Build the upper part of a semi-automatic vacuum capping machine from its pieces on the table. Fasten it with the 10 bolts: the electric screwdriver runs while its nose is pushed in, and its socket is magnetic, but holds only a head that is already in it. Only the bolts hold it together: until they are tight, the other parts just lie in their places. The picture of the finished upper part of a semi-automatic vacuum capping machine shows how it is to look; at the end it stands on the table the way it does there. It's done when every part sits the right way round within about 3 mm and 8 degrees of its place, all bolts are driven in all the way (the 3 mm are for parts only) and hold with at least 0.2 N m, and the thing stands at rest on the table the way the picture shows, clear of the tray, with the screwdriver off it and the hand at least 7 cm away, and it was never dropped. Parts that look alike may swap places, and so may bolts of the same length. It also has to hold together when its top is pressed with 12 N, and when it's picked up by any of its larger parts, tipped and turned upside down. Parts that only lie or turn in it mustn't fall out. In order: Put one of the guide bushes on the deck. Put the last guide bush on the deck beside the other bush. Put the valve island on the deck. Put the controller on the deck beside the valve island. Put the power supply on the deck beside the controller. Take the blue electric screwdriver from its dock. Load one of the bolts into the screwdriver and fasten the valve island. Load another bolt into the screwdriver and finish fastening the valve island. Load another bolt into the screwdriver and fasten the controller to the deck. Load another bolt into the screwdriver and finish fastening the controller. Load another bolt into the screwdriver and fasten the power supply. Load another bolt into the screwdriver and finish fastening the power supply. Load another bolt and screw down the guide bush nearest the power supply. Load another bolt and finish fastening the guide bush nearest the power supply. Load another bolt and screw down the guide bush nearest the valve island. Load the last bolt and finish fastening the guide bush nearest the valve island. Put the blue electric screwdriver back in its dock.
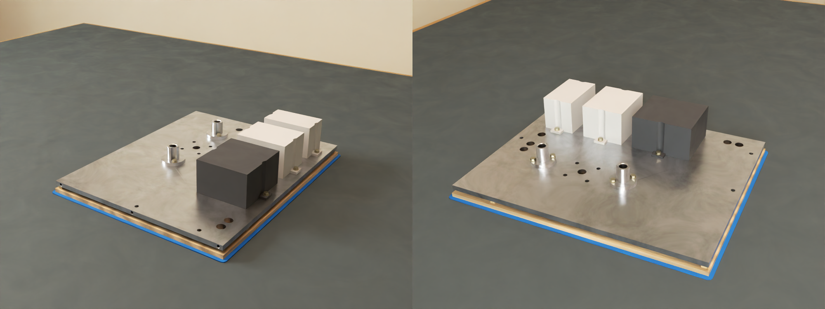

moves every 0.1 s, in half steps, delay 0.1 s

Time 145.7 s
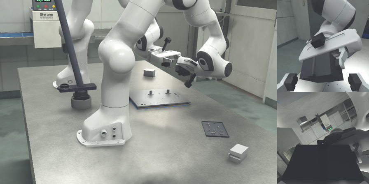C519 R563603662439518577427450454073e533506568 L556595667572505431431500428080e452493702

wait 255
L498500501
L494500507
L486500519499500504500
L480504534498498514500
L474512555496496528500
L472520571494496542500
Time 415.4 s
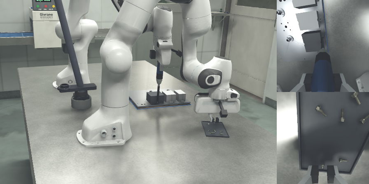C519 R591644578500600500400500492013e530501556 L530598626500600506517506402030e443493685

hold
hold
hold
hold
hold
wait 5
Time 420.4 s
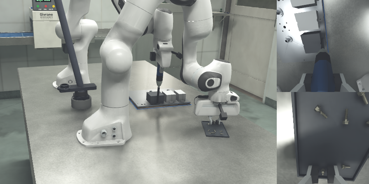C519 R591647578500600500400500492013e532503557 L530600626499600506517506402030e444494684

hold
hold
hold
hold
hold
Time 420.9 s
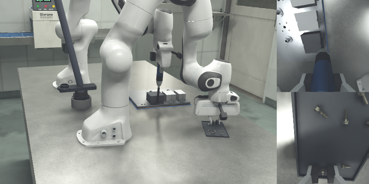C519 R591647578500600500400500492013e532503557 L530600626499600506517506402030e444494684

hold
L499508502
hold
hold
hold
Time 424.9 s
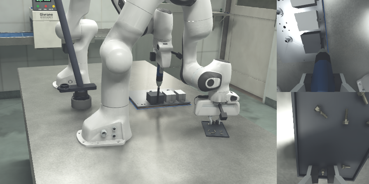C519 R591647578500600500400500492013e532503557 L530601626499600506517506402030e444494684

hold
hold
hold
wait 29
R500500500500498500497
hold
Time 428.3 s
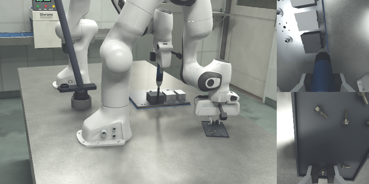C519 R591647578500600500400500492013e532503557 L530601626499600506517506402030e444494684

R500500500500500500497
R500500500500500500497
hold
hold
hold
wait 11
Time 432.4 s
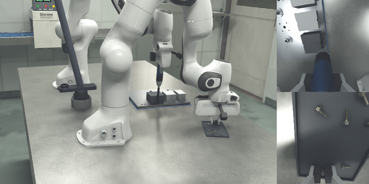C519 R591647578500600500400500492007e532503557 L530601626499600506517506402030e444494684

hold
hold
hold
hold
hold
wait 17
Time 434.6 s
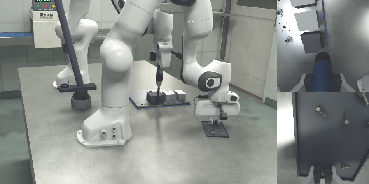C519 R591647578500600500400500492007e532503557 L530601626499600506517506402030e444494684

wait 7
R501500498
R502498492
R504498487
R505498483
R505500483
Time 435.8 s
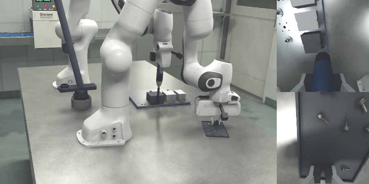C519 R591647576500600500400500491007e532503556 L530601626499600506517506402030e444494684

R504500487
R502502492500500500505
hold
hold
hold
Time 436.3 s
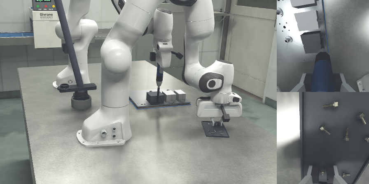C519 R592647574500600500400500492012e533503554 L530601626499600506517506402030e444494684

hold
hold
hold
hold
hold
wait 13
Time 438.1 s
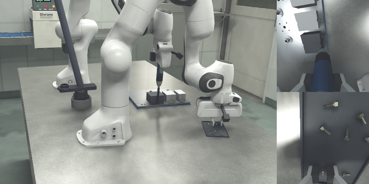C519 R592647574500600500400500492012e533503554 L530601626499600506517506402030e444494684

hold
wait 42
R499500502
R500500506
R499500512
R500502516
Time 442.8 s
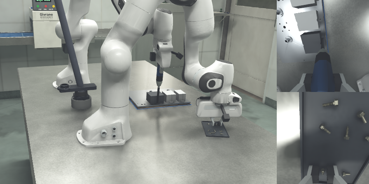C519 R592647574500600500400500492012e533503555 L530601626499600506517506402030e444494684

R500502516
R499500512
R498500508
R499500504
hold
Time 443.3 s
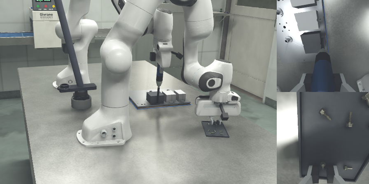C519 R592647578500600500400500492012e533503556 L530601626499600506517506402030e444494684

hold
hold
hold
hold
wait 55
R500500500500500500497
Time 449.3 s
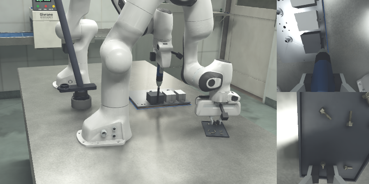C519 R592647578500600500400500492012e533503556 L530601626499600506517506402030e444494684

R500500500500500500506
R500500500500500500506
hold
hold
R500500500500500500506
R500500500500500500506
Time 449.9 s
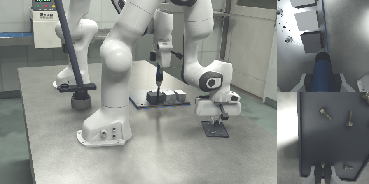C519 R592647578500600500400500492004e533503556 L530601626499600506517506402030e444494684

R500500500500500500506
hold
hold
hold
hold
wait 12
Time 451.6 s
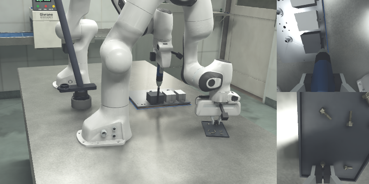C519 R592647578500600500400500492002e533503556 L530601626499600506517506402030e444494684

hold
hold
hold
hold
hold
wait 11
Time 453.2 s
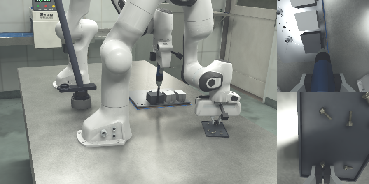C519 R592647578500600500400500492002e533503556 L530601626499600506517506402030e444494684

hold
hold
hold
hold
hold
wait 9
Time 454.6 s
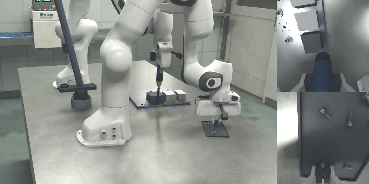C519 R592647578500600500400500492002e533503556 L530601626499600506517506402030e444494684

hold
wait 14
R500500500500500500490
R500498500
R500494500
R500484500500502500500
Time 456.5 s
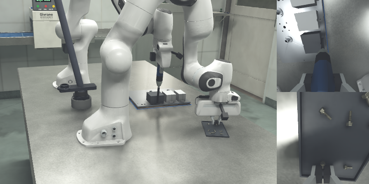C519 R592647578500600500400500492002e533503556 L530601626499600506517506402030e444494684

R498474501501506502500
R492468508502514507500
R484468514504526514500
R475474524506540523500
R469480531506550529500
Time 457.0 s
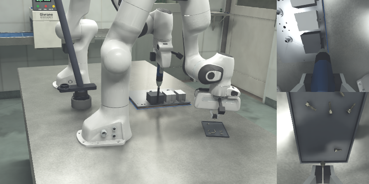C519 R589640580493600503400493507002e528499555 L530601626499600506517506402030e444494684

R463482535503554532500
R464484533500556535500
R464486533498556537500
R463484535495556538500
R463484535491554539500 L499506502
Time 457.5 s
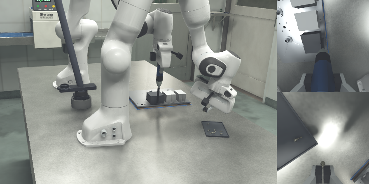C519 R580636589467593514424465554002e525497555 L530601626499600506517506402030e444494684

R465484536489552540500 L500502500
R463486535486550542500 L500492500
R462486533484548543500 L501480498
R462484533481546545500 L501464496
R464484533479544546500 L504450493
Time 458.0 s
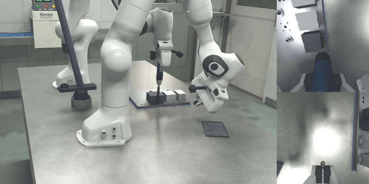C519 R570631598444579524475455586002e527498556 L530598626500600506517506402030e443494685

R466484534477542545500 L507446491499500498500
R464486533474540547500 L514444487494500492500
R464484533472536548500 L529436479488502482500
R466486532472532548500 L541432472483502472500
R472486527474526542500 L544436469481502470500
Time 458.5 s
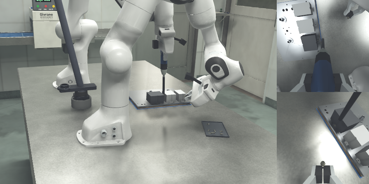C519 R560627607425558532524479595002e531502559 L535583622509600500517498401030e440491689

R475488522478520533500 L539452473485502473500
R486492513488512521500 L526476480489500480500
R494498507495506511500 L515496490
L507506496497500495500
hold
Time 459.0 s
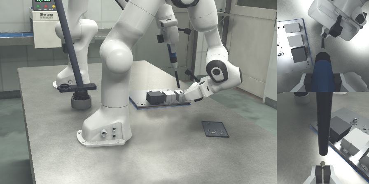C519 R555625611418545536540499592002e534505560 L542575617526596490515486402030e439490690

R500500500500500500500 L500502500500500500500
hold
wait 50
L500500500
hold
L502504499
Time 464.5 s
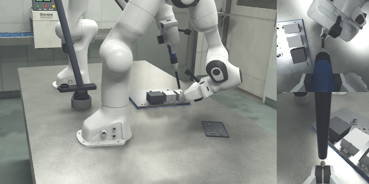C519 R555625611418545536540499592002e534505560 L542576617526596489515485402030e439491690

L502504499
L502504501
L502502501
L502506499
L502506499
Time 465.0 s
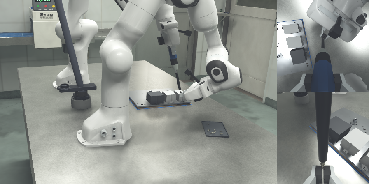C519 R555625611418545536540499592002e534505560 L543577617526596489515485402030e440491689

L502504499
L502504501
hold
L499502502
hold
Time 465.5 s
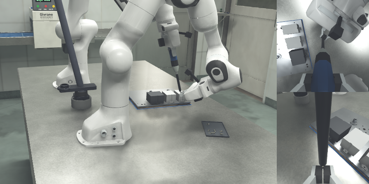C519 R555625611418545536540499592002e534505560 L543579616526596489515485402030e441491688

L500500500
L501500498502510499500
L501500498507526496500
R500498500 L501498498509534496500
L501498498509534496500
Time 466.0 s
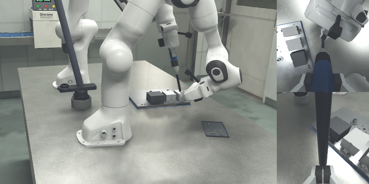C519 R555625611418545536540499592002e534505560 L543579616527596489505488401030e441492688

L501500498509534496500
L500500500509536496500
L501500502507534496500
L500498500507534496500
L498498499509534496500
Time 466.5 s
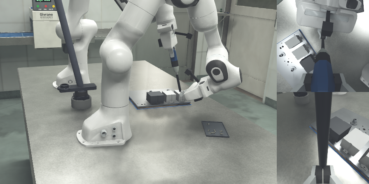C519 R555625611418545536540499592001e534505560 L544579616526596489472497404030e441492689

L500498500509534496500
L500498500509534496500
L501498498509534496500
L501498498509534496500
L500498500507534496500
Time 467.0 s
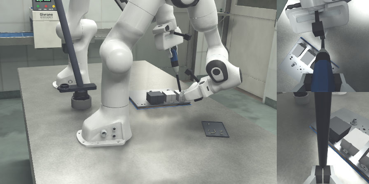C519 R555625611418545536540499592002e534505560 L544579616526596489442506419030e442492689

L498498499507534496500
L498498499509534496500
L500498500507524498500
L500500500
hold
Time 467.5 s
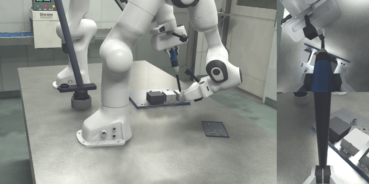C519 R555625611418545536540499592002e534505560 L544579616526596489421514440030e442492690

L498500499500500500500
hold
L500498500
hold
hold
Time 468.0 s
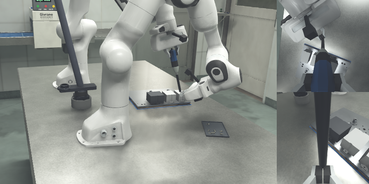C519 R555625611418545536540499592002e534505560 L544579616526596489421514441030e442492690

hold
hold
L500500500500502500500
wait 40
R500500500500500500514
R500500500500500500509
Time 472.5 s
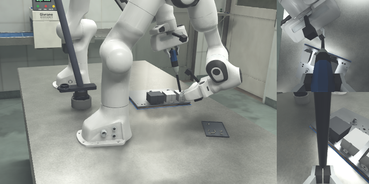C519 R555625611418545536540499592002e534505560 L544579616526596489420515441030e442492690

hold
L500498500
hold
hold
R501500498
R507500496
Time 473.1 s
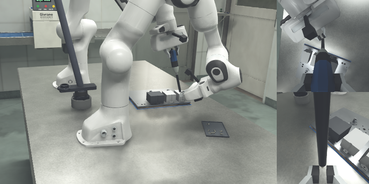C519 R555625611418545536540499592011e534505560 L544580616525596489420514441030e442492690

R514500494
R520500489503498497500 L499494502
R523500486509492490505 L499492504
R524504480521484479500 L498490514499500502500
R521508479534476468500 L496492530501500504500
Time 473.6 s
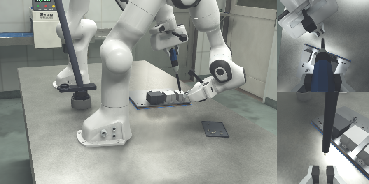C519 R560625609419547535536493593011e535506559 L543579617525596489420514441030e442491690

R517510476541466459500 L496492553502500509500
R515512475544460454505 L494498573501500511500
R515512475544456454505 L494502588503500513500
R518512474542454456500 L492504593504500516500
R518512474540452455497 L492504595504500516500
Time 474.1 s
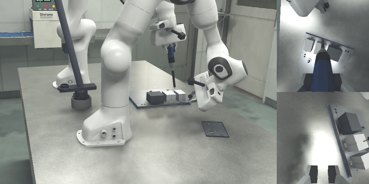C519 R565628602429564530491449586016e531502556 L542578634516598490419508442030e439489697

R515512475537450456500 L492506593504500516500
R515510475535448458507 L493514583503498513500
R518512474533446457500 L496524567503498511500
R515512475530444459500 L499536541502500509500
R516512473528442460500 L501546517
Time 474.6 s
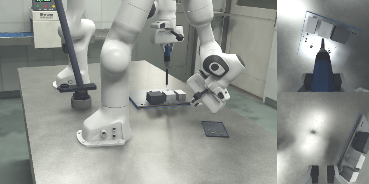C519 R569631595445580524433441545013e527498554 L540583656504600492419499442030e436487703

R515510475523438461500 L501546502501500502500
R516510473521438462500 L502540494
R517512476520436466500 L502532492
R516512473517434468500 L502526494e511506482
R515510475514432466500 L501518496
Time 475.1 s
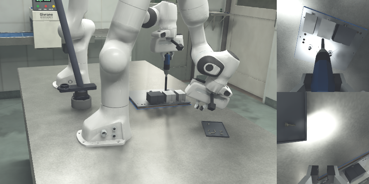C519 R574634588463592516407466484013e523496552 L541594656502600493419498442030e441489700

R518510474511432468500 L501508498
R517512476509432469500 L500502500
R516512473504432470500
R515510475501430473500
R516510473499430475500
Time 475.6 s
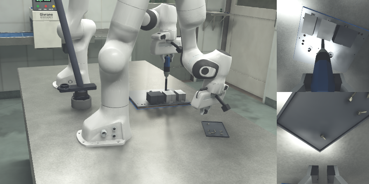C519 R578637581484598507433494426013e522495550 L541596655502600493419498442030e442490698

R515514477498436477500
R512520480495446480500
R508524486496462486500
R504526493498480493500
R501524498499492498500
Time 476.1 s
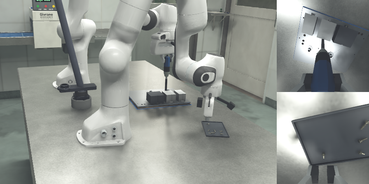C519 R582642576499600501476500403013e525497550 L541596655502600493419498442030e442489698

R500516500
hold
hold
hold
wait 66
R500502500 L502502499
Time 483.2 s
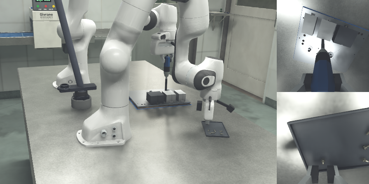C519 R582644576500600500478500402013e528499551 L541596655502600493419498442030e442490698

R501504498 L503502497
R501504498 L502504499
R500504500
R500504500 L500500500
R500506500 L500500500
